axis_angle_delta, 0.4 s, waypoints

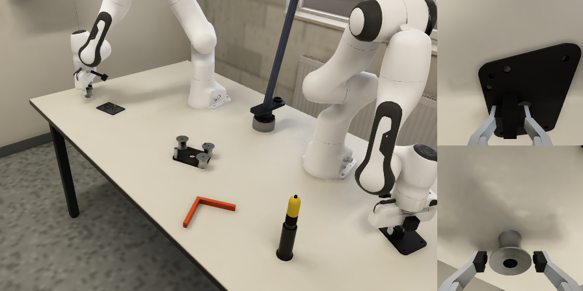R 468 -763 40, 1 0 -100, 70 71 1, 61. L 184 709 21, 0 0 -100, -87 49 0, 16. Camera 1165 944 818, -58 -62 -53, -74 67 4

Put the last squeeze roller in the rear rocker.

right position: 0.0 0.0 0.0; rotation: -0.78 0.58 0.24 0.3; gripper: 3.9
left position: 0.0 0.0 0.0; rotation: -0.72 0.68 -0.10 0.3; gripper: 0.0
